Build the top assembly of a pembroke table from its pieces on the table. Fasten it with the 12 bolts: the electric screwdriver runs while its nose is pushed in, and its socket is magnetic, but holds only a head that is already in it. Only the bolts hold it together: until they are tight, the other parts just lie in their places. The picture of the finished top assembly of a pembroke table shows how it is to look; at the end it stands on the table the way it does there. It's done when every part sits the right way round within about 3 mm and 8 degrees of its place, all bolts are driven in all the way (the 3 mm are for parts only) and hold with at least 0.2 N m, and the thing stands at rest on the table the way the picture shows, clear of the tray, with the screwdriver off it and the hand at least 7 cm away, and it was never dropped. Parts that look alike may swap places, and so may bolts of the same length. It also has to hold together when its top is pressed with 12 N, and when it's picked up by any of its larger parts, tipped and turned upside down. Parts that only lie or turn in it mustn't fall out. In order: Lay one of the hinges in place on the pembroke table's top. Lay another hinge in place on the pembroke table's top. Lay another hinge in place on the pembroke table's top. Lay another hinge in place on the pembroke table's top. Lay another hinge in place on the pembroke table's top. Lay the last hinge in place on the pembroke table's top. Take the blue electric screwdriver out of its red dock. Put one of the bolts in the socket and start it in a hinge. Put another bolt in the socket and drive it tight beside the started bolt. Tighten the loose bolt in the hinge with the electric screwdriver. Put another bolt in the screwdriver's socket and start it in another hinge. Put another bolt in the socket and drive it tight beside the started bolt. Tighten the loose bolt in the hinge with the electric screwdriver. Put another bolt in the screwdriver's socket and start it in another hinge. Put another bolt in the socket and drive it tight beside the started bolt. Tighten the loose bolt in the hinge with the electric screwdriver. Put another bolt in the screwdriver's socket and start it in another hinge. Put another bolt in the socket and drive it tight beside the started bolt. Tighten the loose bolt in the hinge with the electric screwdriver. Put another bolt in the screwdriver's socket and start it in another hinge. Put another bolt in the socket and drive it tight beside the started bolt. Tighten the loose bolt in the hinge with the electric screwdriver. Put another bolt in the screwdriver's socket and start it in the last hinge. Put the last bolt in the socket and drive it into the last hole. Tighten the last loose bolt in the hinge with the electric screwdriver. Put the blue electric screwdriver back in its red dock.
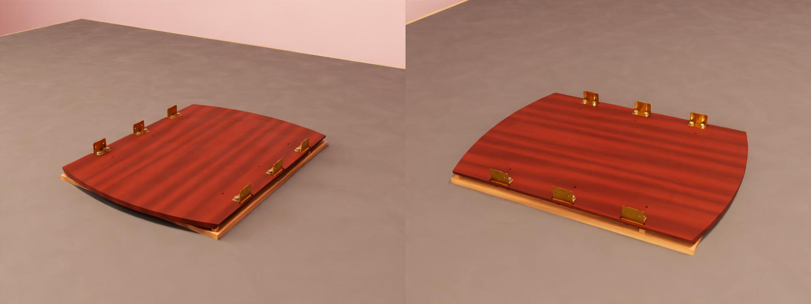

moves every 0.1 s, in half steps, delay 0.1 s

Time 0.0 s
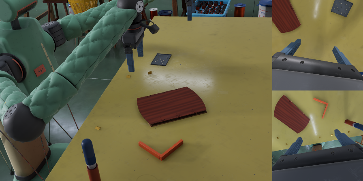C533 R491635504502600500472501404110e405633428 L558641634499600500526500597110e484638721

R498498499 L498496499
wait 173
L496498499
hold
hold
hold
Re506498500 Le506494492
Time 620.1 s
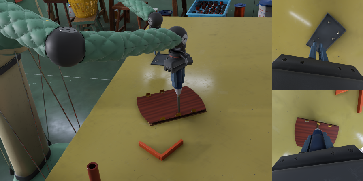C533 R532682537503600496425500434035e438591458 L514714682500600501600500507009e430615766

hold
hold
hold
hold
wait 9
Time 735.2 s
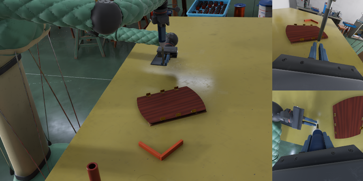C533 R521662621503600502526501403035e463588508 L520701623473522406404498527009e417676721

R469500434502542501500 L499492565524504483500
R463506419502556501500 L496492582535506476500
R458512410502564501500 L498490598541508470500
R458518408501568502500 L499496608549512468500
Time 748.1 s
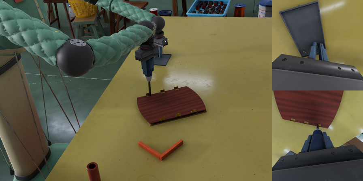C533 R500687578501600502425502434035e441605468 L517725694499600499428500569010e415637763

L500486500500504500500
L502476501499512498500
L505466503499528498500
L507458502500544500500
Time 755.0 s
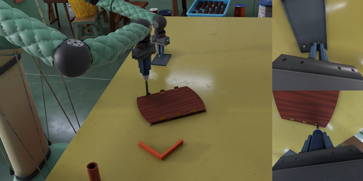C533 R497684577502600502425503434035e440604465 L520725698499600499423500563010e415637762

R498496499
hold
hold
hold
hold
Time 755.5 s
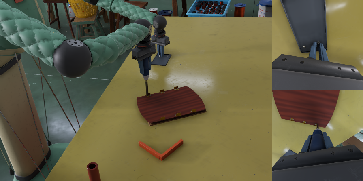C533 R497684576502600502425503434035e440604465 L520726698499600499423500563010e415637762

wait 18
L498496501500500500490
R496498501
R495500504 L498496499
R495500504
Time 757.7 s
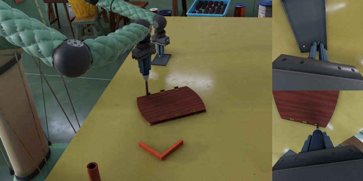C533 R497684577502600502425503434035e440604465 L520725698499600499423500564004e415637762

R496500501
R498502499
R498504499
R498506499
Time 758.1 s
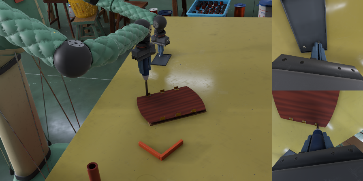C533 R496685577502600502425503434035e440605465 L520725698499600499423500563002e415637762

R498508499
R498508499
R498506499
R498506499
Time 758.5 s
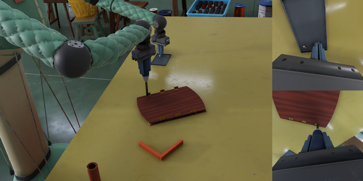C533 R496686577502600502425503434035e440605466 L520725698499600499423500563002e415637762

R498506499500500500500
R498508499
hold
hold
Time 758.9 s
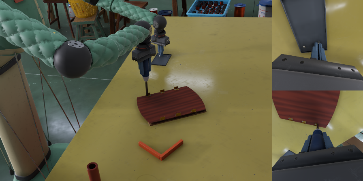C533 R497686577501600502425503434035e440606466 L520725698499600499423500563002e415637762

R496508499
hold
hold
R498508499
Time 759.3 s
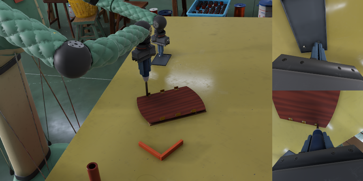C533 R496687577502600502425503434035e440606466 L520725698499600499423500563002e415637762

hold
hold
hold
hold
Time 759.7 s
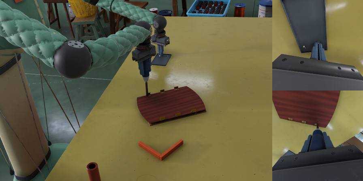C533 R497687577501600502425502434035e440606466 L520726698499600499423500563002e415637762

hold
hold
R496506499
hold
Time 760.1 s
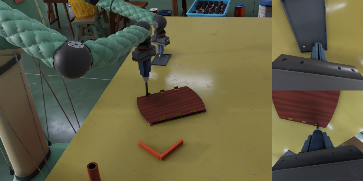C533 R497687577501600502425503434035e440606466 L520725698499600499423500563002e415637762

hold
hold
hold
hold
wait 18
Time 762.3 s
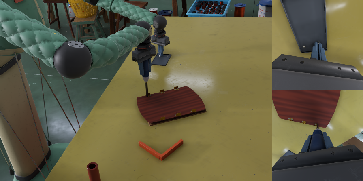C533 R496687577502600502425503434035e440606466 L520725698499600499423500563002e415637762

hold
hold
hold
hold
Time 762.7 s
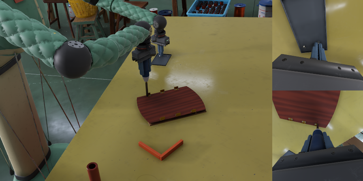C533 R496687577502600502425503434035e440606466 L520725698499600499423500563002e415637762

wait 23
R497502497 L498492499
R498496494504500501500 L498486499
R500496485511500503500 L497476490494496502500e511498495
R504498476518500505500 L497466476489492505500
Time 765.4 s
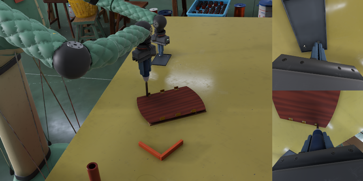C533 R497686576501600504425503434035e439606465 L520724697499600499423500563002e415637762

R504502470524500506500 L497456453480488510500
R504506468524502506500 L495454431469482515500
R504506470522502506500 L497456414460476521500
R505506474521500507500 L496460402454472527500
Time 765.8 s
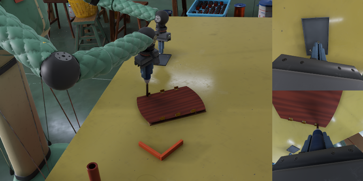C533 R498687570496597523424512436035e431610456 L520715686491598480416503554002e416638761

R504506476518500505500 L496464395450472530500
R504506478516500504500 L495468391451472532500
R502500483511500501500 L497472391452474536500
R499494490 L497478393453476540500
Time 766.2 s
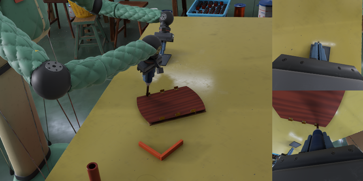C533 R500689566491593536424517438035e424614451 L519708663478581445406498534002e418650751

R500486494 L497484393453478542500
R502482493 L497490393454480544500
R502474499500498500500 L499494399458484543500
R504466507498496499500 L499494405461486540500
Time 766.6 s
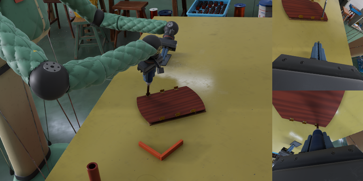C533 R500687565492593536424518438035e423614450 L520705640468548418406477524002e419665735

R511456524495492495500 L496494418467490532500
R516450543492486492500 L493496431476494525500
R521448561489482491500e564468557 L495494452486496516500
R525450574489480489500 L494494471
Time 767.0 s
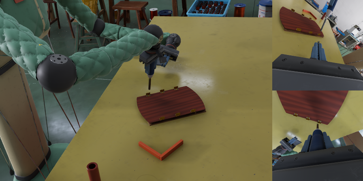C533 R503678571493595531429518431035e429609454 L520704624465522409411462525002e420676719

R526454580487478489500 L494494487
R525456582487478489500 L496496495500500500500
R525456582487478489500 L498496499
R525460582487478491500
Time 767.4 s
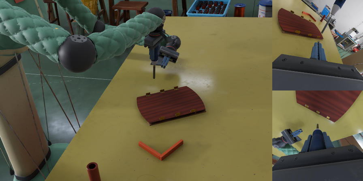C533 R510670589496598521443515419035e443602469 L519704621465520408412460525002e420677716

R527464584485476492500
R528468586485476492500
R526472586485476492500
R524478578486478494500
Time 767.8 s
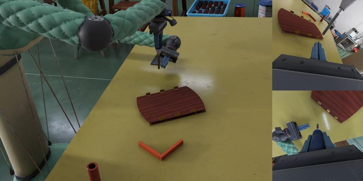C533 R516663607499600509458508409035e456594489 L519703621465520408412460525002e420677716

R520486565488480495500
R516492552492484494500
R510498530495490495500
R504502513
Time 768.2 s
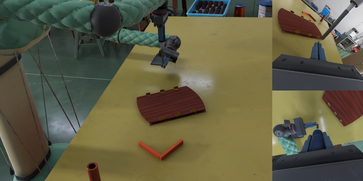C533 R521662621503600501471502404035e462590507 L519703621465520408412460525002e420677716

R499502504500498500500
R496498501
hold
hold
hold
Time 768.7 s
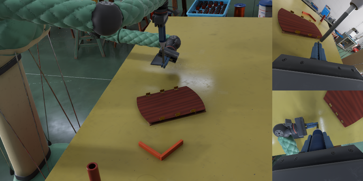C533 R522663622503600501473501404035e463590510 L519703621465520408412460525002e420677716

hold
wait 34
L496494501
L497492503
L496488501
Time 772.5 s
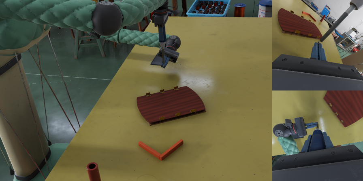C533 R522663622503600501473501404035e463590510 L519703622465520408412460525002e420677716

L496486501
L496488499
L496490499
L494492500
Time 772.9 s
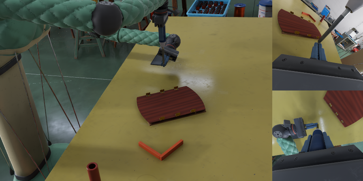C533 R522663622503600501473501404035e463590510 L519701622465520408412460525002e419677717

R498496499499500498500 L492494500
L496496499497500488500
R499496498 L500496500492500471500
L501496498488500464500
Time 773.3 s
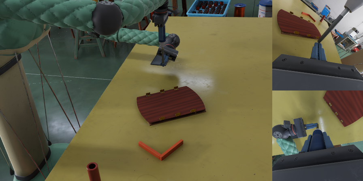C533 R521663622502600500473501404035e463590510 L518701622466521408410463525001e418677718

L503496497488500466500
R499496498499472496500 L503498497491502469500
R498498501499434498500 L504498499492502471500
R498496501499410498500 L501498498494500479500
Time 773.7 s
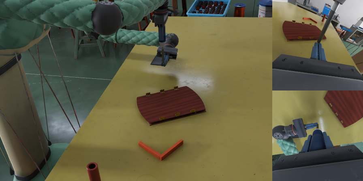C533 R521663622502600501480501402035e463589510 L520701622471521407404488527001e416679716

R498494499499404498500
R498492499499458498500
R498494499499540498500
R498494499499590498500
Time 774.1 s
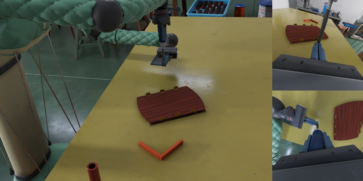C533 R522663623502600502533501406035e464587510 L520701622473522406404498527002e415680716

R498494499501602498500 L496496499
R498494499501602498500
R498494499501602498500 L498496499
R498494499501600498500
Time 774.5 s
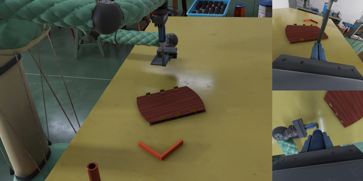C533 R521663622503600500465501406035e463589510 L520701622473522406404498527001e415680716

R498494499499596498500
hold
R498494499500496500500
R498494499502474499500
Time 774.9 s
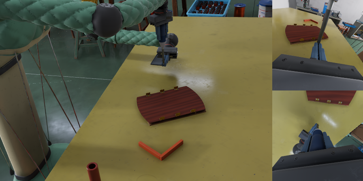C533 R521663622502600498417501444035e463592511 L520701622473522406404498527002e415680716

hold
R498494499
hold
hold
hold
